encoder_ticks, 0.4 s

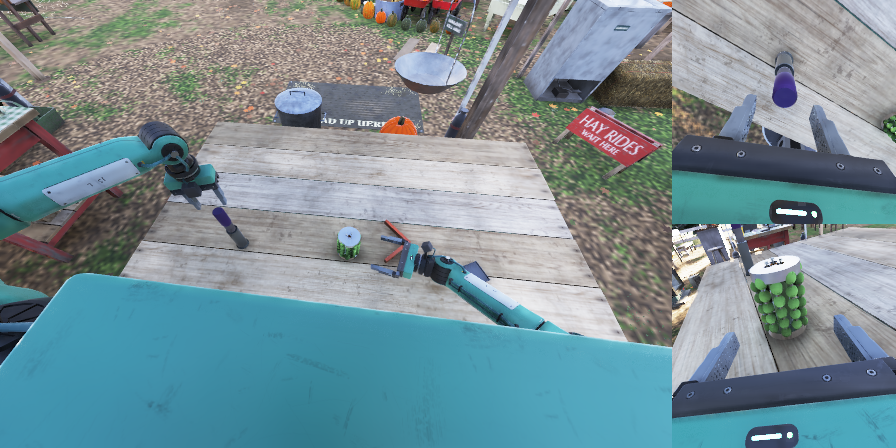R joints 13 42 -54 89 -35 36 -118, 468 -102 73, 26 95 -17, 96 -27 0, 110. L joints 51 75 -62 115 -102 85 -122, 476 424 265, 0 0 -100, 35 -94 0, 62. Torso joints 775. Base. Camera 122 9 791, 52 6 -85, 12 -99 0
2192,2523,1435,3061,1649,2453,710,110,2631,2905,1348,3354,885,3018,664,62,775,0,0,2048

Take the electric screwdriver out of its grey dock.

2191,2522,1436,3059,1649,2455,708,110,2577,2879,1316,3319,829,2949,663,62,775,0,0,2048
